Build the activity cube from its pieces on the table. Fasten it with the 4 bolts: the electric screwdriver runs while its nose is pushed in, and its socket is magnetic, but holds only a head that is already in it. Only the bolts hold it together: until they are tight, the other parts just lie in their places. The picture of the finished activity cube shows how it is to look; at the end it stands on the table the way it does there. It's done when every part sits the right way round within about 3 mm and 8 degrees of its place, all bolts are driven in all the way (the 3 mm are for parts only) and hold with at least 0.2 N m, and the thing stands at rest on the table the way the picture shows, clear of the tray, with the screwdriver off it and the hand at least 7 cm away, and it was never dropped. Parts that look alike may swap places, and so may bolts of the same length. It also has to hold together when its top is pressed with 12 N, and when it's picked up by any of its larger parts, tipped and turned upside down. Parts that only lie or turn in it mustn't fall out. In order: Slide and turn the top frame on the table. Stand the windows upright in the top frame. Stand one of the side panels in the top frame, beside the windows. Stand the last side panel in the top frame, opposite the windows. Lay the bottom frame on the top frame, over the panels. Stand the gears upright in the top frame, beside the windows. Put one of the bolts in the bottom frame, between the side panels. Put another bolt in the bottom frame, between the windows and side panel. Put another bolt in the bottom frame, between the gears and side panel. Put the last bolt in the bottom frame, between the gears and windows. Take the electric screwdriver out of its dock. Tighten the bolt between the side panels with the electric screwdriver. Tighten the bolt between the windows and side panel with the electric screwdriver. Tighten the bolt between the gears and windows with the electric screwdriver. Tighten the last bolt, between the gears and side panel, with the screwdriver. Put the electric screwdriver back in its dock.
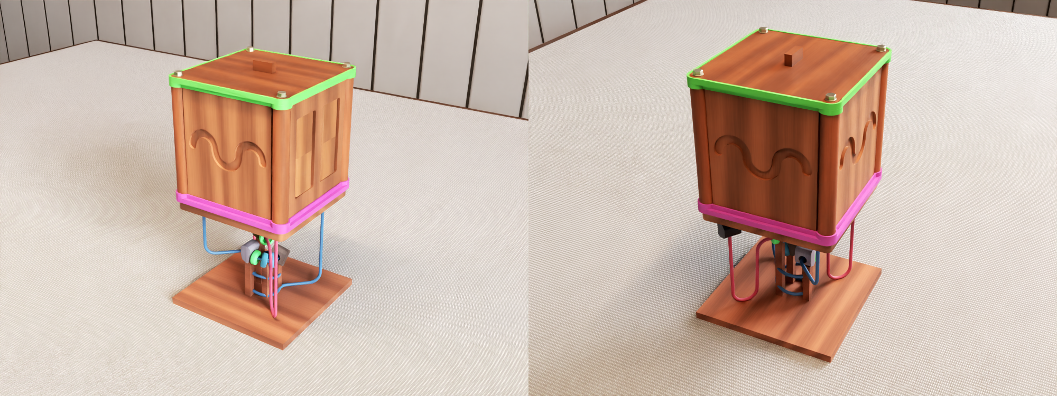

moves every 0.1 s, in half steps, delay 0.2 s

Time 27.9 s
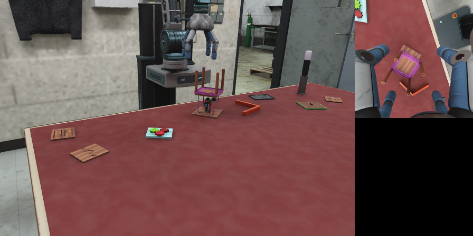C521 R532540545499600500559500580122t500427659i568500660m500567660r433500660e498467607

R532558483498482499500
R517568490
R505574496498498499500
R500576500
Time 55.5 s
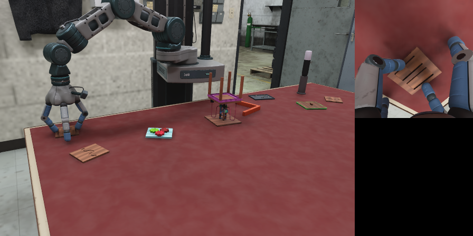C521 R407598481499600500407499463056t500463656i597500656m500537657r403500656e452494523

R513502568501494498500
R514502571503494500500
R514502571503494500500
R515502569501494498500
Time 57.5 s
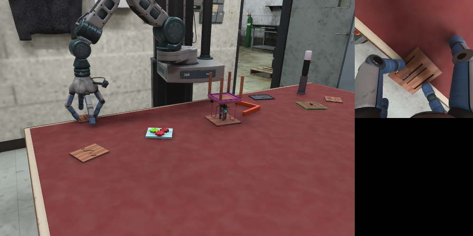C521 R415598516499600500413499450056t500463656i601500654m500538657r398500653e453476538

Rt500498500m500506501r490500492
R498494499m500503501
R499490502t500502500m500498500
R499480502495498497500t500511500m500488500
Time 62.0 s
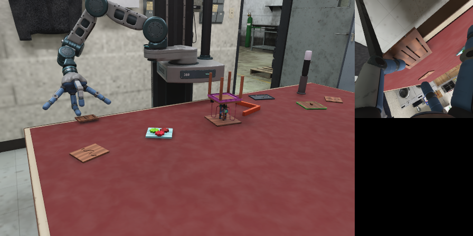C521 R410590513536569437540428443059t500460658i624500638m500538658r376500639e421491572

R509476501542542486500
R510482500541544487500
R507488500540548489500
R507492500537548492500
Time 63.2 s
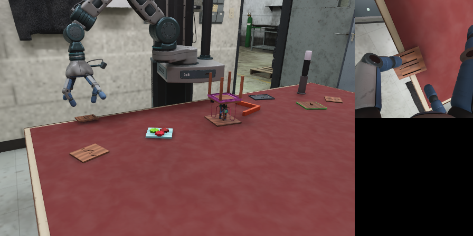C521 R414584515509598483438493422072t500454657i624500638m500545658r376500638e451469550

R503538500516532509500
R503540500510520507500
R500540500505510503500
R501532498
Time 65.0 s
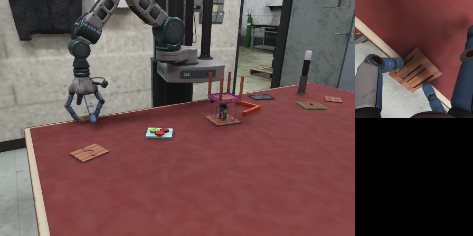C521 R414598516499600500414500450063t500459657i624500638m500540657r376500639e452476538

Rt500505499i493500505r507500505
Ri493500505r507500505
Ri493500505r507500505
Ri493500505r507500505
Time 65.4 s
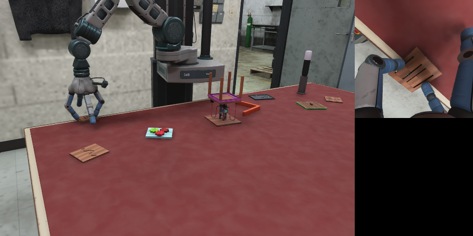C521 R414598516499600500414499450056t500462657i615500645m500537657r384500645e452476538

Ri493500504r507500505
Ri493500504r505500503
Ri492500504r501500501
Ri493500504r499500499
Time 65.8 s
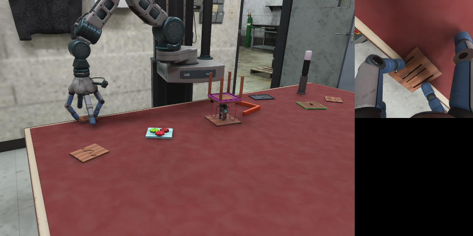C521 R414598516499600500414499450055t500462657i607500651m500536657r393500651e452476538

Rr499500499
R503502500500496500500r498500498
R504502501500484500500r498500499
R506502502501472498500i499500500r503500502
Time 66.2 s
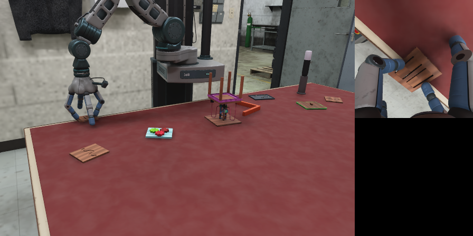C521 R414598516499600500414499450055t500462657i599500655m500536657r394500652e452476538

R509502504501460498500
R513502506501450498500r501500500
R517502507501444498500r499500499
R516502509501442498500r500500499
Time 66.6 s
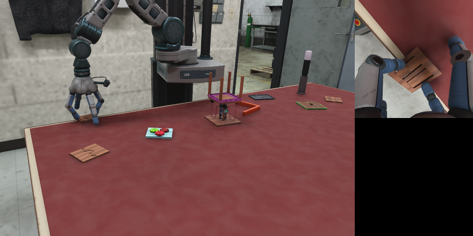C521 R414598516499600500424499435055t500462657i597500656m500537657r395500653e452475538

R518502510501442498500r503500502
R519504511501442498500r505500503
R522504511500442500500r505500503
R524504512501440498500r501500501
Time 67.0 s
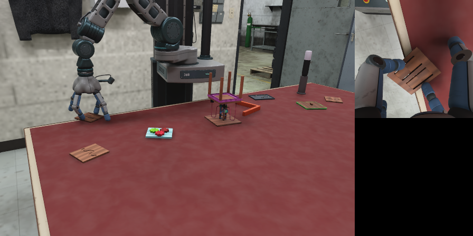C521 R418598518499600500457500410055t500462657i597500656m500537657r396500653e453474539

R525504513501440498500
R524504514501442498500r499500499
R526504516501442498500r496500498
R527504517503442500500r497500498
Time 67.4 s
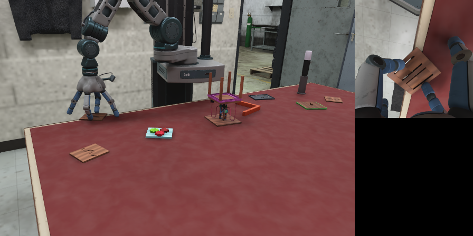C521 R421598519499600500493500400055t500462657i597500656m500537657r399500655e454471541

R528504515503440500500r499500499
R527504514501440498500r499500499
R522502513501442498500r501500500
R522502513501442498500r503500501
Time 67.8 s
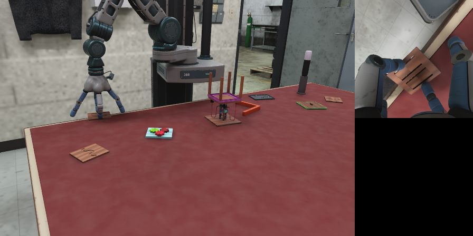C521 R427598523499600500540500408055t500462657i597500656m500537657r396500653e455469542

R524502514502442501500r504500502
R524502514502442501500r505500502
R522502513500442500500r504500502
R522502513501442498500
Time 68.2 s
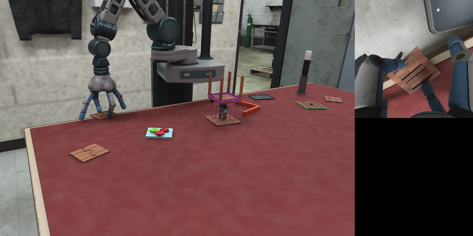C521 R431598525499600500575501433055t500462657i597500656m500537657r398500654e456467543

R521502515501442498500
R519502511500442500500
R518502510500444500500
R518502510500444500500
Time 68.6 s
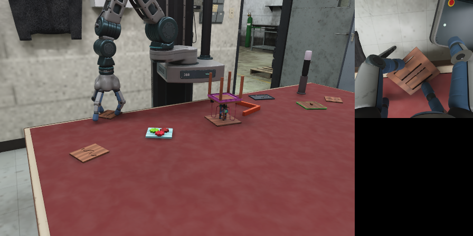C521 R435598528500600500594500465055t500462657i597500656m500536657r402500656e456466544

R516502509500442500500
R514500508500442500500
R511500505500448500500
R508502506501454498500
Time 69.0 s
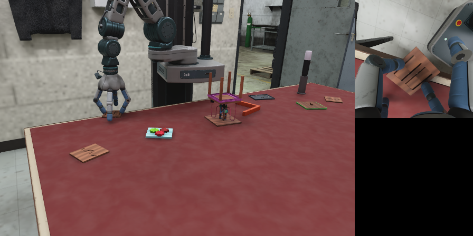C521 R439598530499600500599501513055t500462657i597500656m500536657r402500656e457465545

R505502506503464500500
R502502504500478500500
R504502501500490500500
hold
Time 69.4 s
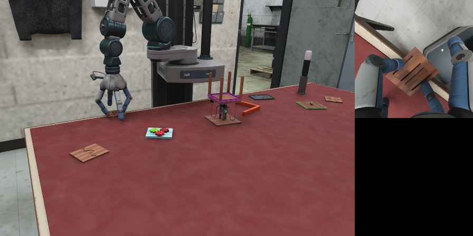C521 R441598531499600500589501546055t500461657i597500656m500536657r402500656e457464546

hold
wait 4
Rt500505499i503500499m500495498r497500498
Rt500500499i513500493m500501500r486500492
Rt500495500i522500486m500508500r479500486
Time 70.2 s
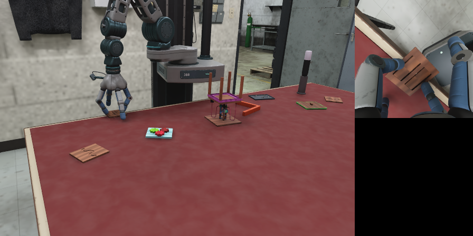C521 R441598531499600500587501550055t500461657i597500656m500535657r402500656e457464546

Rt500494501m500510501r482500488
Rt500494501i513500490m500509501r488500491
Ri508500493r493500495
Rr495500496
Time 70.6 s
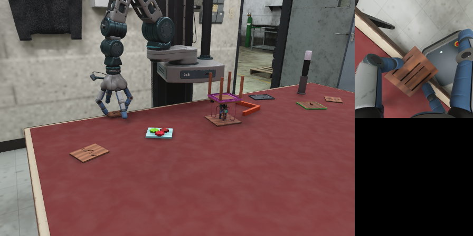C521 R441598531499600500587501550062t500458657i613500647m500539657r387500647e457464546

Rr497500497
R499496502
R498492503
R497488505498512499500t500501500
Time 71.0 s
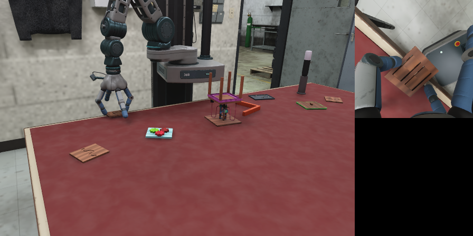C521 R441598531499600500587501550072t500454658i623500638m500545658r376500639e457464546

R497484505495530497500
R497484505493548495500
R495486504493562493500
R494490505492570490500
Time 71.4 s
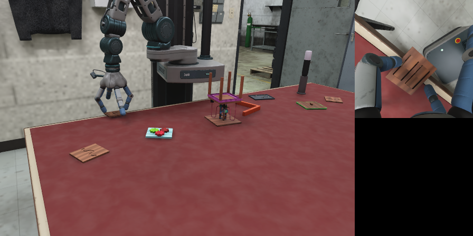C521 R441596532500600499590500544072t500454658i623500638m500546658r376500638e458462549

R495492507492572487500
R495492507492572487500
R495492507495570487500
R494494508494570484500
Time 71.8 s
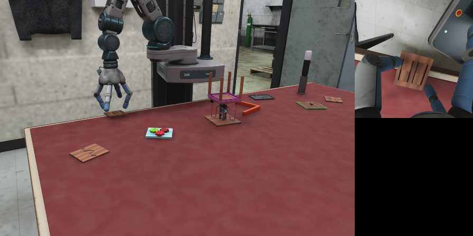C521 R440593533505600492600495492072t500455658i623500638m500546658r376500638e456461554

R493494507494570481500t500502500i501500500m500498500
R491496509493564478500t500505500m500495500
R494500508492558477500t500505500m500495500
R493508510484548474500t500504499i499500501m500494499
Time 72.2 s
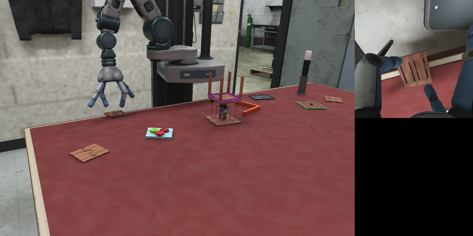C521 R439592534509598484584484448072t500455658i624500638m500546658r376500638e454461559

R490516515475536470500t500512497i497500503m500482495r503500503
R487528518466520471500t500501500i499500500m500499500r500500499
R489540519462508474500t500497501
R496540509468502480500r499500499
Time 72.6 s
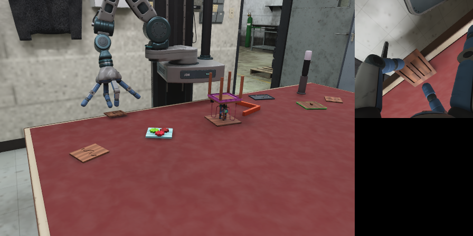C521 R438593536519593467550462422054t500463656i624500639m500536656r376500639e442465568

R502534497476500488500i501500499
R511522481485500494500
R517508473
R517492473
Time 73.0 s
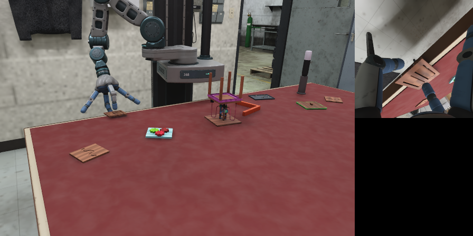C521 R437601537531579447539439431059t500461657i624500639m500539657r376500638e423481582

R515478479
R509468487
R505462493
R502462497
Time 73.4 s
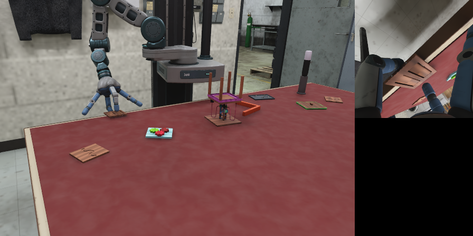C521 R440601532532577445539436433060t500460657i624500638m500539657r376500638e424481579

R500466500
R499472502
R500482503
R502490501
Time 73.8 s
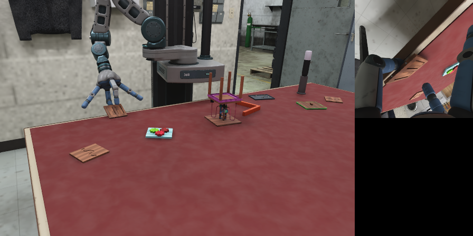C521 R441592531531577445539437433060t500460657i624500638m500539657r376500638e429474578

hold
hold
hold
hold
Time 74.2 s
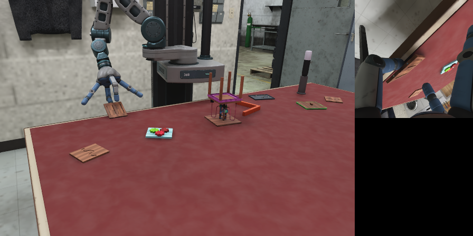C521 R441590531531577445538436433060t500460657i624500638m500539657r376500638e431472579

Rt500505500m500495500
hold
Rt500505500m500495500
Rt500505500m500495500
Rt500505500m500495500
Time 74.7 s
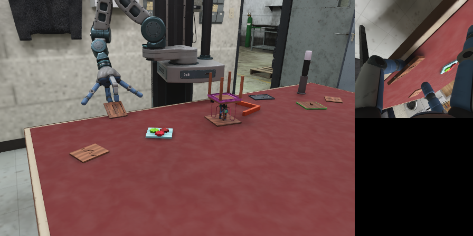C521 R441590531531577445539436433052t500465657i624500638m500535657r376500638e431472579

Rt500505500m500495500
Rt500505500m500495500
Rt500505500m500495500
Rt500505500m500495500
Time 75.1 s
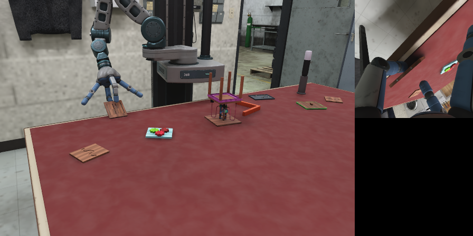C521 R441590531531577445539436433040t500470658i624500638m500530657r376500638e431472579

Rt500505500m500495500
Rt500505500m500495500
Rt500505500m500495500
Rt500506500m500495500
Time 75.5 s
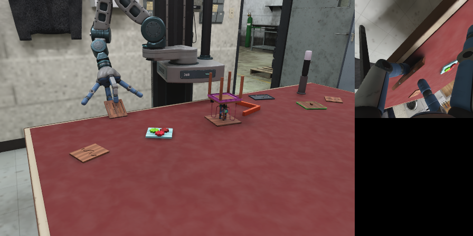C521 R441590531531577445539436433028t500477658i624500638m500524657r376500638e431472579

Rt500506500m500495500
Rt500506500m500495500
Rt500506500m500495500
Rt500506500m500495500
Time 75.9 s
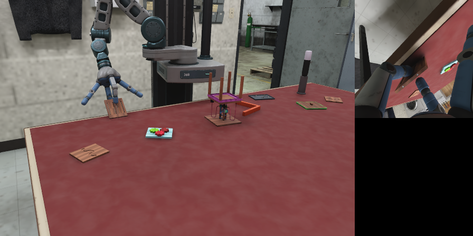C521 R441590531531577445539436433015t500484658i624500638m500518657r376500638e431472579

Rt500506500m500495500
Rt500506499m500495500
Rt500502499m500499499
Rt500504498i499500501m500495497r502500502
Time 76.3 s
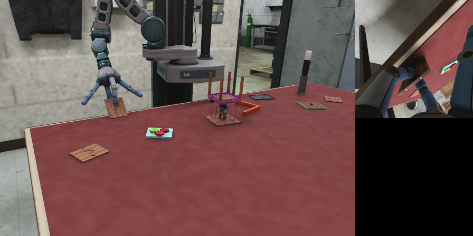C521 R441590531531577445539436433004t500490658i624500638m500513658r376500638e431472579

Ri496500503r505500504
Rt500504498i495500504m500494497r505500505
Ri495500505r505500504
Ri493500505r505500504
Ri493500505
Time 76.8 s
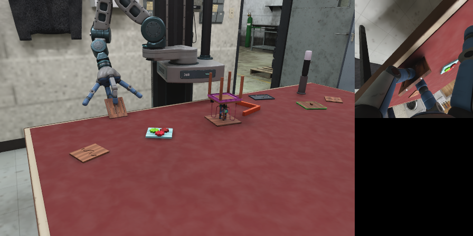C521 R441590531531577445539436433002t500492658i620500642m500513658r381500642e431472579

Ri496500503r504500503
Rt500505497i498500502m500492496
Rt500510494i497500502m500485492r503500502
Rt500514491i495500503m500478487r505500503
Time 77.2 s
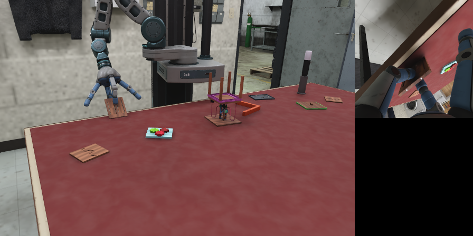C521 R441590531531577445539436433002t500492658i613500647m500513658r385500646e431472579

Ri495500503r507500505
Ri493500504r507500505
Ri493500504r507500504
Ri492500504r503500502
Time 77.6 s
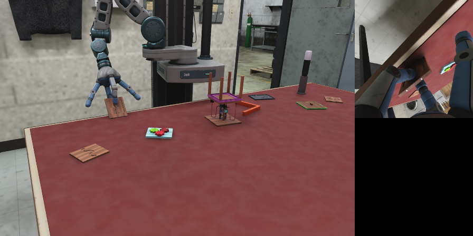C521 R441590531531577445539436433000t500493657i609500650m500512657r391500650e431472579

Ri493500504r502500501
Rr503500501
Rr502500501
Ri498500501r503500501
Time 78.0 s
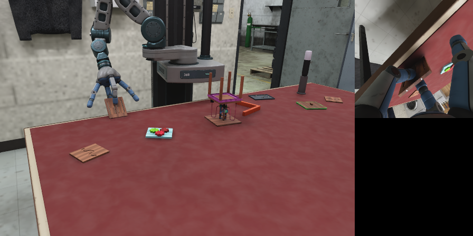C521 R441590531531577445538436433000t500493657i601500654m500512657r396500653e431472579

Rr504500502
hold
Rr503500501
hold
hold
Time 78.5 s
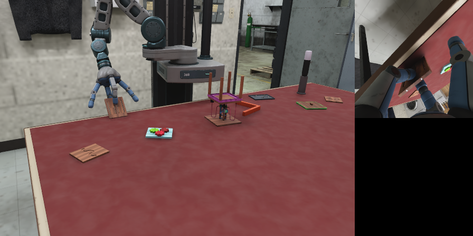C521 R441590531531577445538436433000t500493657i598500656m500512657r400500655e431472579

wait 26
R500498500
R500494500
R500486500
R501476498
R503466495
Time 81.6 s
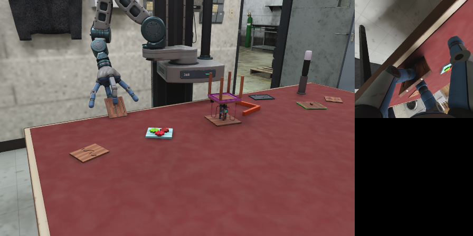C521 R441589531531577445539436433000t500493657i597500656m500512657r403500656e432471579

R509456487
R514452476
R520450468
R521456466
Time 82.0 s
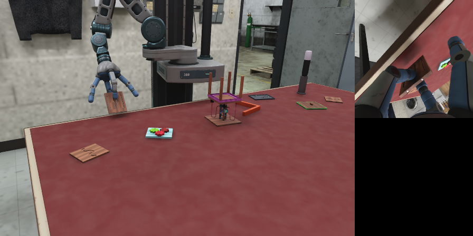C521 R441582530531577445538437433000t500493656i597500656m500512657r403500656e438466579

R516468474
R510482482
R503492492
R501498498
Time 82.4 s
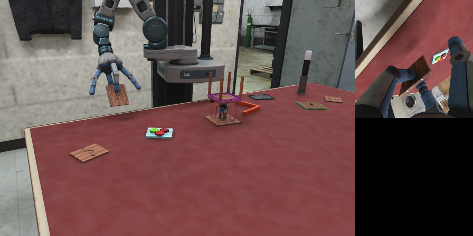C521 R445573524531577445539437433000t500493656i597500656m500512657r403500656e448460575

hold
hold
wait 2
B499500502
R505500496500498500500 B496500511
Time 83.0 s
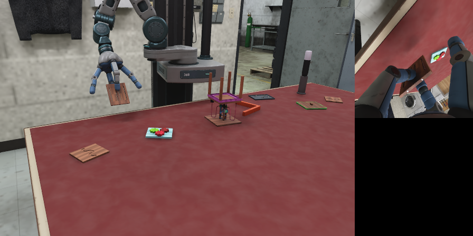C521 R446572523531577445538436433000t500493656i597500656m500512657r403500656e449459574

R518500488500494500500 B492500526
R532500479500490500500 B487499541
R542500476500488500500 B483499553
R543498481500488500500 B480499562
